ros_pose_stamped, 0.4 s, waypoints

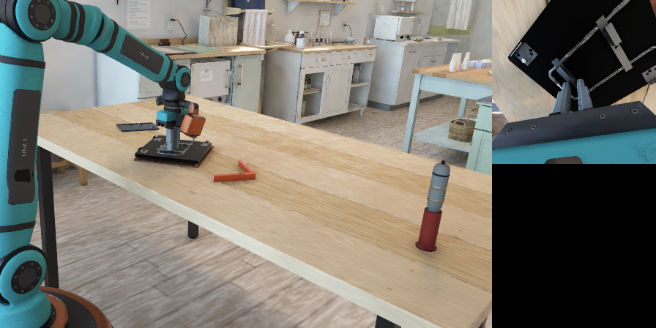R 661 110 806, 0 0 -100, 100 10 0, 14. Base. Camera -366 -1097 1297, 72 62 -32, 67 -74 7
pose: {position: {x: 0.6608, y: 0.1097, z: 0.8061}, orientation: {x: -0.672, y: -0.740, z: 0.001, w: 0.001}}
gripper: {position: 0.0141}
base: {forward: 0.0000, left: 0.0000, turn_left: 0.000}

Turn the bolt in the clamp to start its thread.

pose: {position: {x: 0.6662, y: 0.1118, z: 0.8067}, orientation: {x: -0.370, y: -0.929, z: -0.002, w: 0.001}}
base: {forward: 0.0000, left: -0.0001, turn_left: 0.000}
